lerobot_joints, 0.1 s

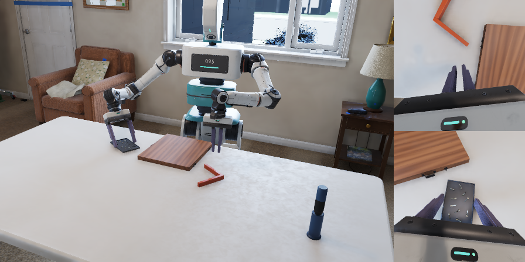R joints 7 47 3 97 -109 81 -46, 477 -363 25, 34 41 -85, 77 -64 0, 96. L joints 67 21 -66 80 -114 100 53, 523 114 70, 0 -1 -100, 2 -100 1, 16. Torso joints 327. Base. Camera 2025 326 767, -91 -19 -37, -21 98 3
{"right_j1.pos": 6.5, "right_j2.pos": 47.0, "right_j3.pos": 3.4, "right_j4.pos": 97.2, "right_j5.pos": -108.9, "right_j6.pos": 81.4, "right_j7.pos": -46.0, "right_grip.pos": 75, "left_j1.pos": 66.7, "left_j2.pos": 21.4, "left_j3.pos": -65.6, "left_j4.pos": 79.9, "left_j5.pos": -114.1, "left_j6.pos": 100.3, "left_j7.pos": 52.9, "left_grip.pos": 12, "t1.pos": 327.5, "forward.pos": 0.0, "left.pos": 0.0, "turn_left.pos": 0.0}

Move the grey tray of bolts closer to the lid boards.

{"right_j1.pos": 6.3, "right_j2.pos": 46.8, "right_j3.pos": 3.2, "right_j4.pos": 96.8, "right_j5.pos": -109.0, "right_j6.pos": 80.8, "right_j7.pos": -46.4, "right_grip.pos": 98, "left_j1.pos": 66.6, "left_j2.pos": 21.6, "left_j3.pos": -65.5, "left_j4.pos": 80.1, "left_j5.pos": -114.1, "left_j6.pos": 100.3, "left_j7.pos": 53.0, "left_grip.pos": 12, "t1.pos": 327.8, "forward.pos": 0.0, "left.pos": -0.1, "turn_left.pos": 0.0}
